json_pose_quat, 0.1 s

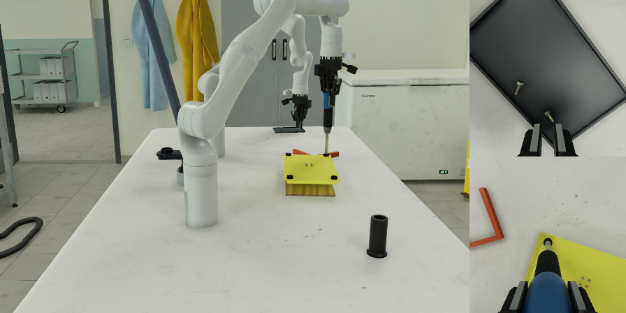R 479 117 1023, 0 0 -100, 24 -97 0, 37. L 454 732 802, 0 0 -100, 59 81 0, 11. Camera 166 -1569 1303, -1 96 -28, 100 1 -1
{"right": {"position": [0.479, 0.117, 1.023], "rotation": [0.002, -0.993, -0.121, 0.001], "gripper": 0.037}, "left": {"position": [0.454, 0.732, 0.802], "rotation": [0.001, -0.311, -0.950, 0.000], "gripper": 0.011}}

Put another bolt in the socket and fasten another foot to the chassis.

{"right": {"position": [0.479, 0.116, 1.018], "rotation": [0.001, -0.993, -0.121, 0.002], "gripper": 0.000}}
